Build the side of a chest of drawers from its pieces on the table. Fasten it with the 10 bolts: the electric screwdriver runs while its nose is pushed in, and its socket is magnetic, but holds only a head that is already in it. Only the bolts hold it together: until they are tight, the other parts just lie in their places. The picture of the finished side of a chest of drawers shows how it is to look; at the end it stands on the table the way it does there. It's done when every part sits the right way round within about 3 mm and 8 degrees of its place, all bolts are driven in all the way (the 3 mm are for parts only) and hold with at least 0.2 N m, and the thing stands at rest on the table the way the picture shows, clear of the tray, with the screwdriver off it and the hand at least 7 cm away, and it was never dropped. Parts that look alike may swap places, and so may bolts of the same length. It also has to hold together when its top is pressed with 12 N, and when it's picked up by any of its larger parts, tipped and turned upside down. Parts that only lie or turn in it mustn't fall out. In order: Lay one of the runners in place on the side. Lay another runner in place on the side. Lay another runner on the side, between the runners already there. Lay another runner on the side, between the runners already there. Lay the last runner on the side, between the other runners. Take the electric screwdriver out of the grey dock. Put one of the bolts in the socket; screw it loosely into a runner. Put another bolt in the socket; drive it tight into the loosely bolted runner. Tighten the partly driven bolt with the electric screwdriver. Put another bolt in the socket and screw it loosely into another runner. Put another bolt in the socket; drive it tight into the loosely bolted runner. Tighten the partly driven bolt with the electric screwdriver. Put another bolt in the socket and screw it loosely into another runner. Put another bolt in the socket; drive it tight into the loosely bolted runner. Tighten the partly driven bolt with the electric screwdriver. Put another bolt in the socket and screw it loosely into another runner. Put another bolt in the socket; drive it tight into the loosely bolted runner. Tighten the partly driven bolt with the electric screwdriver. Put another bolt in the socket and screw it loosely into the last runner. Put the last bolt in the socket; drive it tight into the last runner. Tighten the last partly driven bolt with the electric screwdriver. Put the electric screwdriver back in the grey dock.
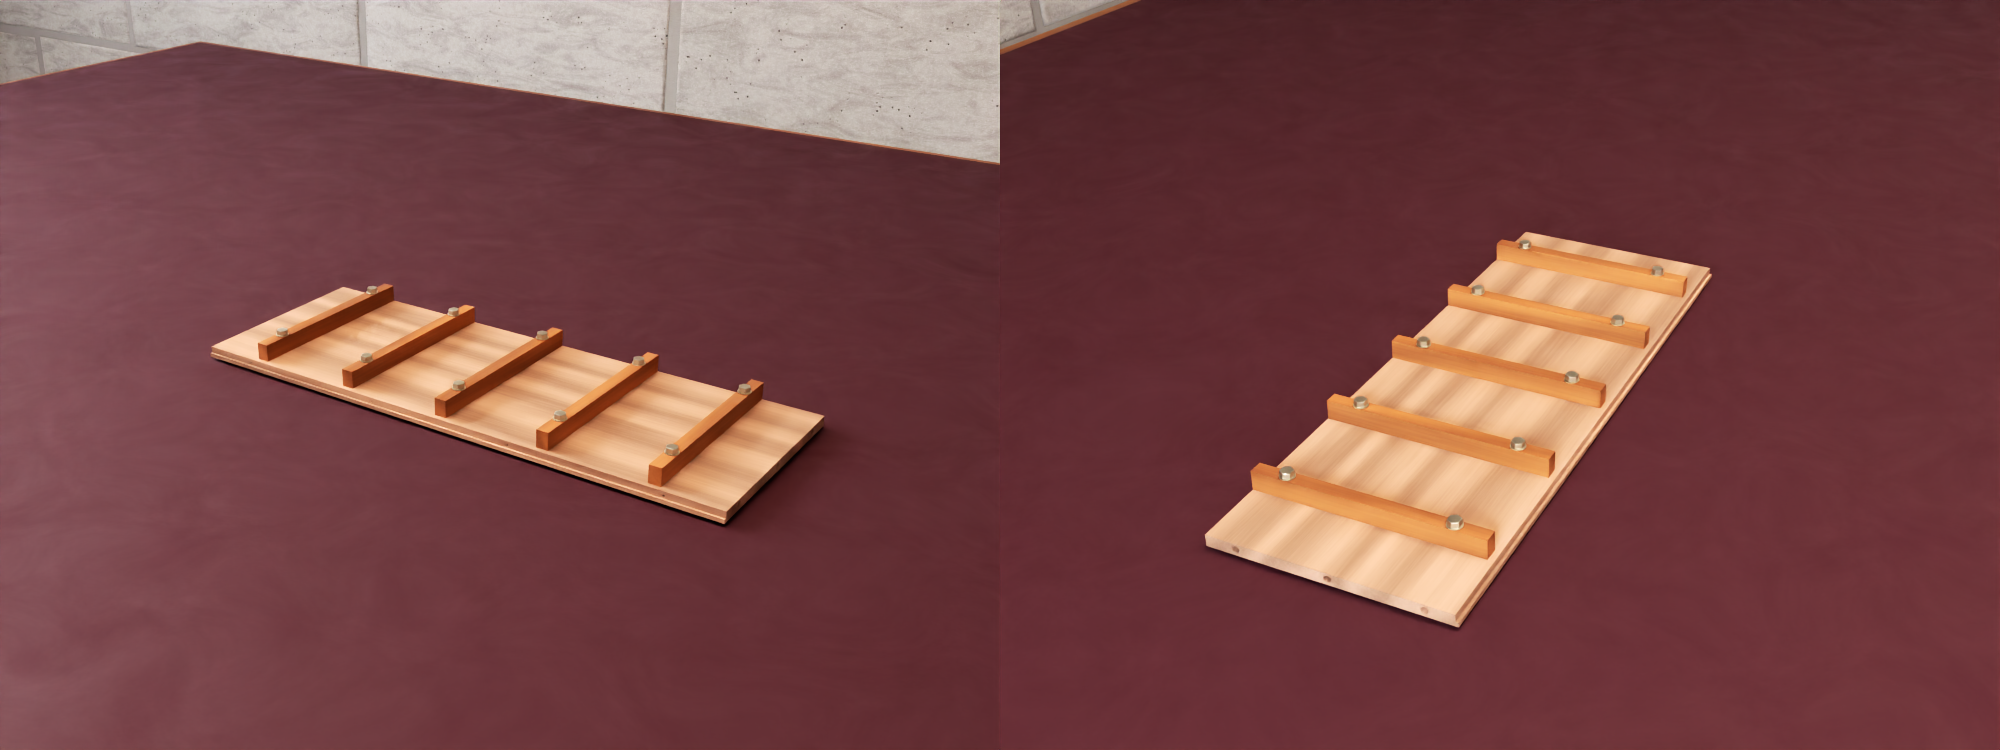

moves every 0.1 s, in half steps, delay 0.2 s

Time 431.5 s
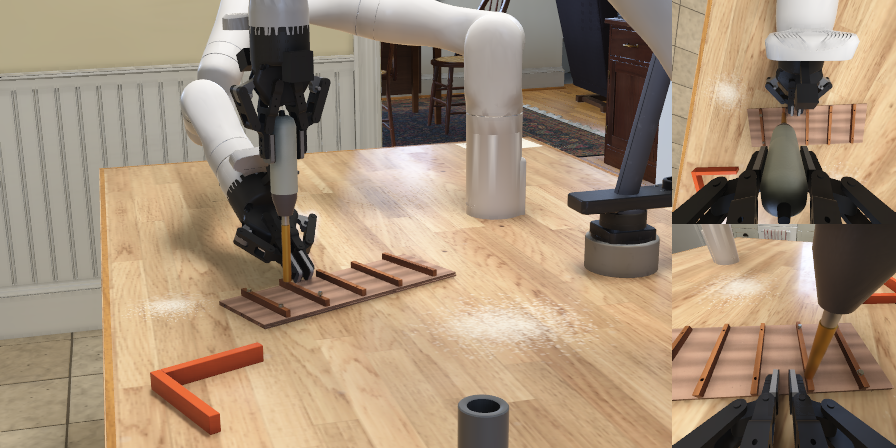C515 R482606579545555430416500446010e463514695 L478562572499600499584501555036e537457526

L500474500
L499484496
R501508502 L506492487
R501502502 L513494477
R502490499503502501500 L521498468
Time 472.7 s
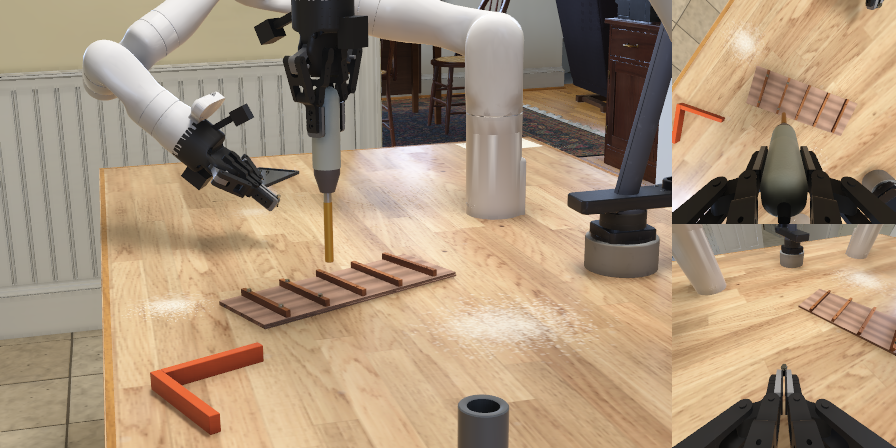C515 R470594626578559481476500403002e462511687 L492551559500600500553500585036e554445518

R513502397497504490500 L509488508500466500500
R513502397495504491500 L509488508500466500500
R512500395494504489500 L511486509500464500500
R512500395496504489500 L511486507500464500500
R518502400497504490500 L509486508500464500500
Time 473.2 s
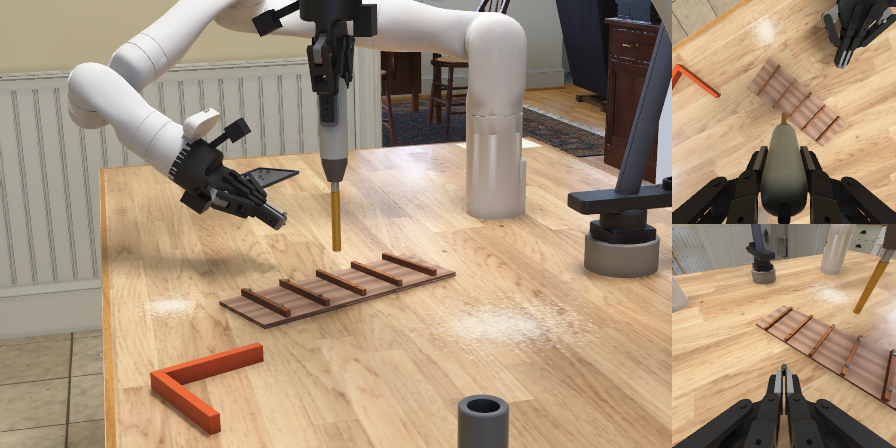C515 R473594598582552477473500404002e458520668 L495548561501600500522500598036e558444520

R525504408498504492500 L509486510500466500500
R538506423496502495500 L510490505500468500500
R554510445497502497500 L508490506500472500500
R560510464 L506494504500476500500
R554504478 L504498505500482500500
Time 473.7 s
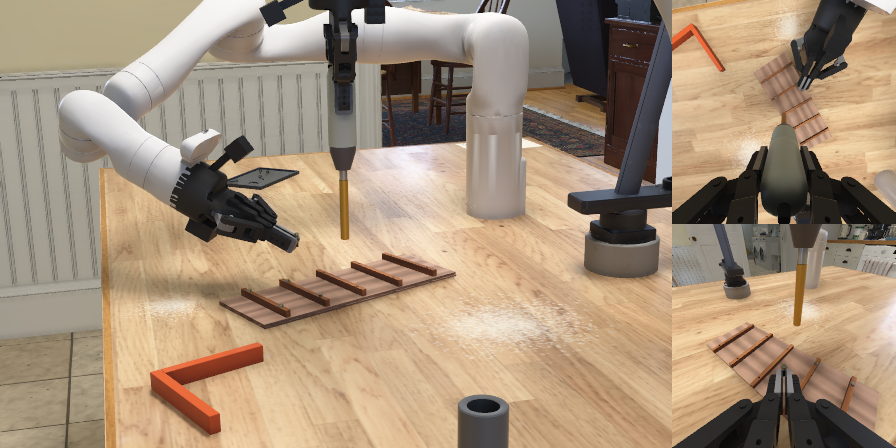C515 R478595575586544474471500404002e458529650 L497546563501600500492500600036e561443522

R542498486 L505504503500488500500
R527498493e498492513 L503504501
R514498498 L500504500500498500500
R504500501
hold
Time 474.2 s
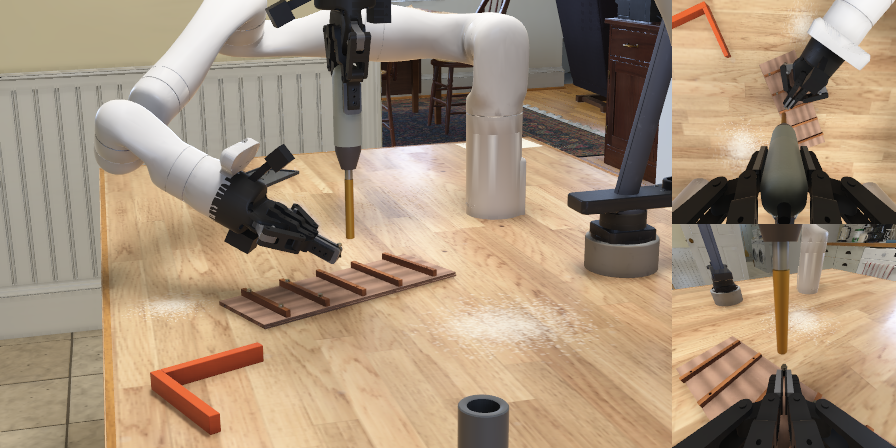C515 R493596566586543473471500404002e458527650 L499546564501600500474500597036e562443523

hold
hold
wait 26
L497498499
L494498500
L490498501
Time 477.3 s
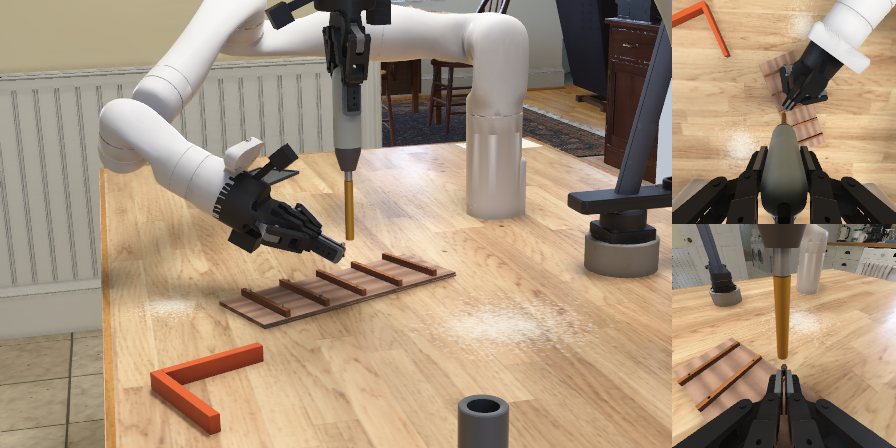C515 R493596566586543473470500405002e458526651 L499546564501600500474500597036e562443523

L488498502
L490500501
R500498500
L498500501
L500500500
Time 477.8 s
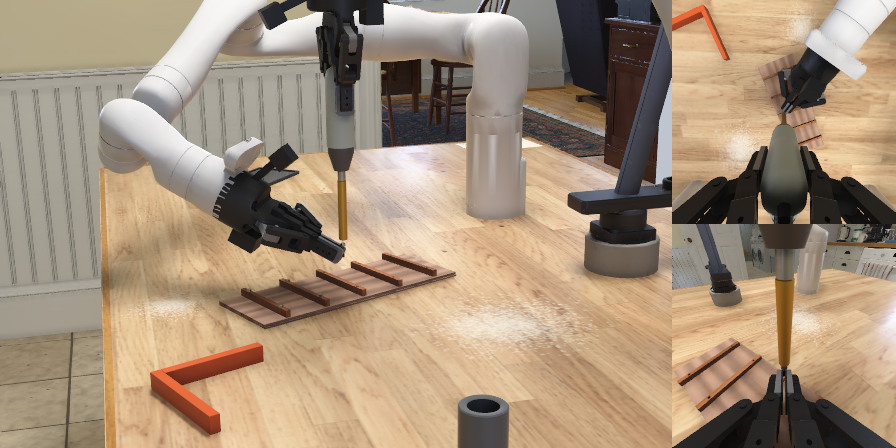C515 R493596566586543473470500405002e458526650 L497546564501600500474500597036e560444524

L500500500
L500500500
L500500500
hold
hold
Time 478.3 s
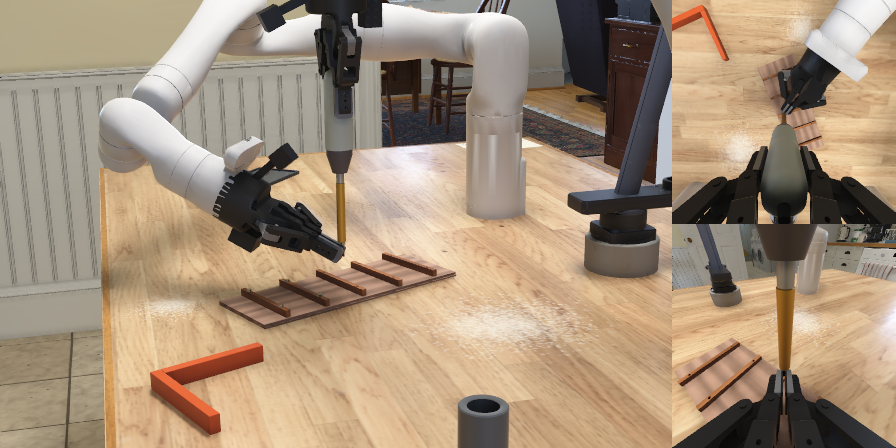C515 R493596566586543473470500405002e458526651 L496547564501600500474500597036e560444524

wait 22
L500498500500510500500
L502500499500522500500
L502500499500530500500
L502500499500532500500
L500498500500532500500
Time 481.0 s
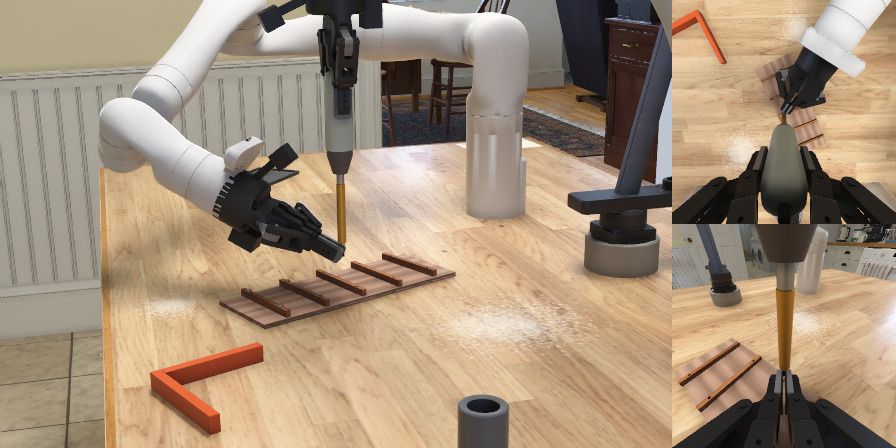C515 R493596566586543473470500405002e458526651 L496547564501600500482500598036e559444523

L500498500500532500500
L498498501500532500500
L500498500498532501500
L500498500500530500500
L500498500500530500500
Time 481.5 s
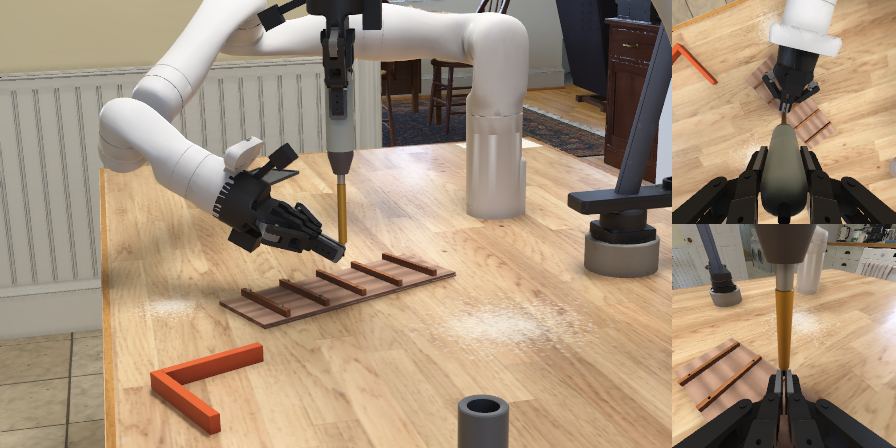C515 R493596566586543473470500405002e458526651 L496547564501600500512500599036e558444522

L500498500500532500500
L501500502500532500500
L500498500500532500500
L500498500500532500500
L500498500500532500500
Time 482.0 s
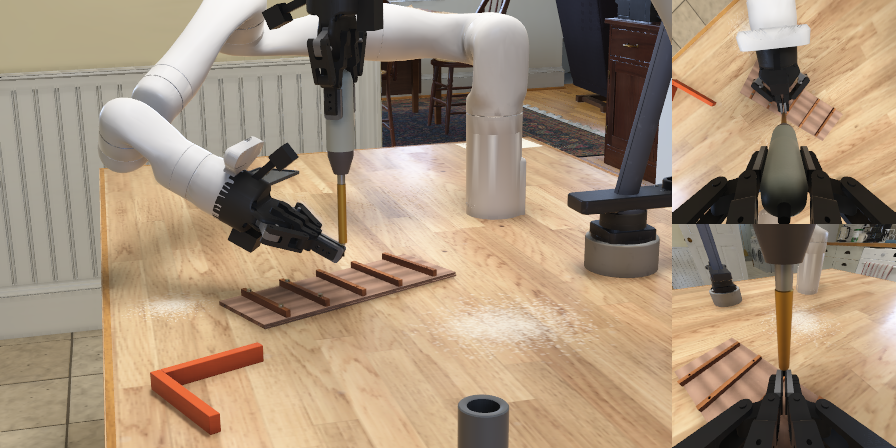C515 R493596566586543473470500405002e458526651 L496547565501600500541500591036e557444521

L500498500500530500500
L500498500500530500500
L500498500500532500500
L500498500500532500500
L500498500502532499500
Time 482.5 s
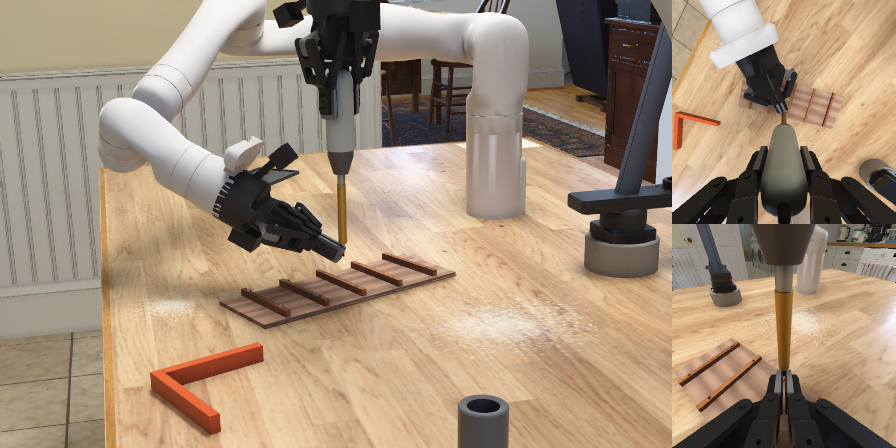C515 R493596566586543473470500405002e458526651 L496547565500600499566500575036e556445519

L499498498502532499500
L500498500500530500500
L501498502500514500500
L500500500500494500500
L500500500502490499500
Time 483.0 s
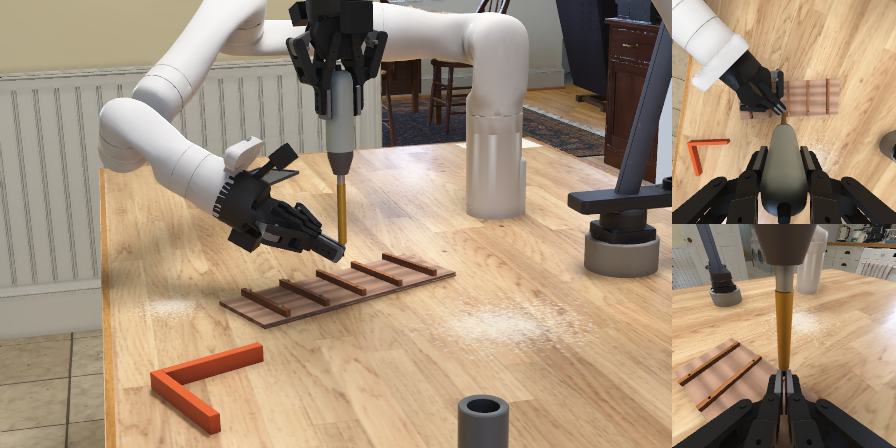C515 R493596566586543473470500405002e458526651 L496548565500600500584500554036e555445517

hold
hold
hold
hold
hold
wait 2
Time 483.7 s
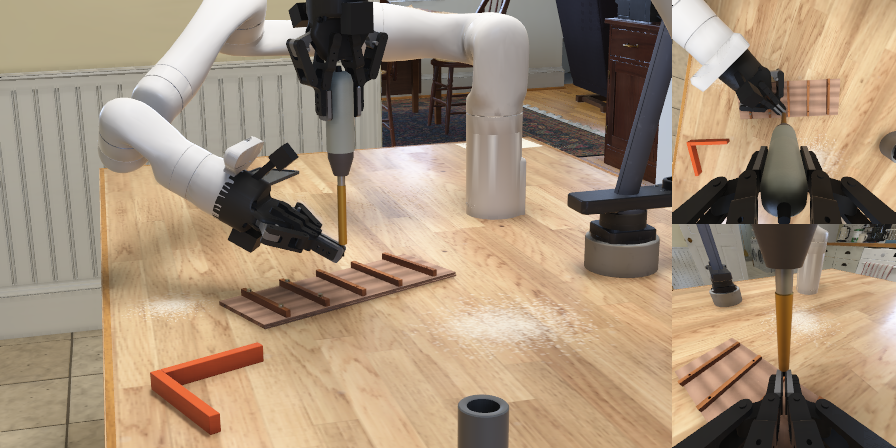C515 R493596566586543473470500405002e458526651 L496548565500600500584500555036e555445517

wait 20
R500500500500500500505
R500502500500500500504
hold
hold
hold
hold
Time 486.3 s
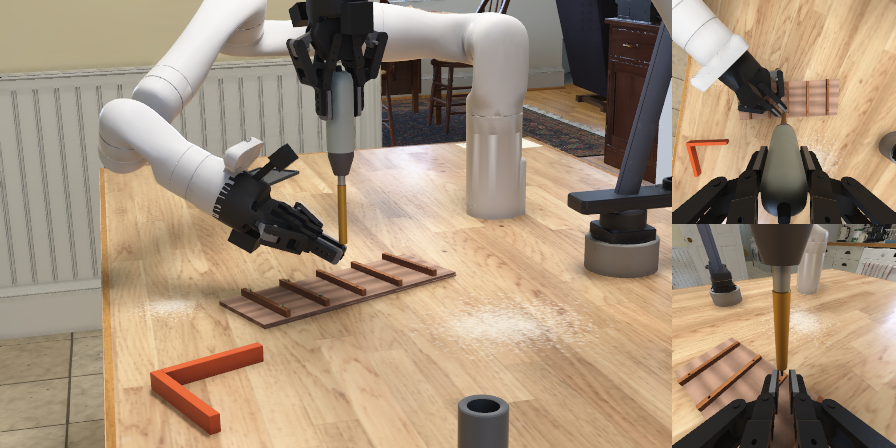C515 R493596566586543473470500405011e458526650 L496548565500600500584500555036e555445517

hold
R496500501 L500496500
R492502502 L500492500
R489506504501500504500
R485510505503500510500 L500494500498500501500
